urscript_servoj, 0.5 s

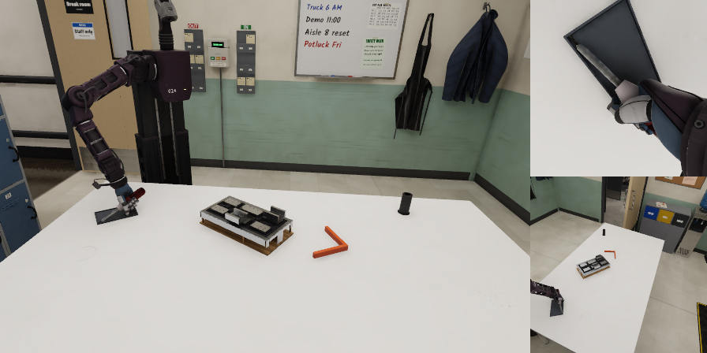R joints 57 66 -118 82 -77 15 2, 393 -368 22, 77 19 -61, -64 14 -75, 0, tips 30 53 87, 16 29 60, 5 28 60, -7 24 56, -18 24 55. Torso joints 774. Base. Camera 1539 -703 671, -68 61 -41, 66 75 2
servoj([1.0035, 1.1542, -2.0570, 1.4371, -1.3393, 0.2659, 0.0274])
rq_move(255)
set_thumb([0.030, 0.053, 0.087])
set_index([0.016, 0.029, 0.060])
set_middle([0.005, 0.028, 0.060])
set_ring([-0.007, 0.024, 0.056])
set_little([-0.018, 0.024, 0.055])
set_torso([0.774])
set_base([0.000, 0.000, 0.0000])

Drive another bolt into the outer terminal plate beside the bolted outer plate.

servoj([1.0334, 1.1538, -2.1265, 1.4631, -1.4558, 0.1691, 0.1630])
set_thumb([0.029, 0.055, 0.085])
set_index([0.018, 0.038, 0.046])
set_middle([0.004, 0.038, 0.050])
set_ring([-0.008, 0.035, 0.045])
set_little([-0.018, 0.035, 0.038])
set_base([0.000, 0.000, 0.0002])
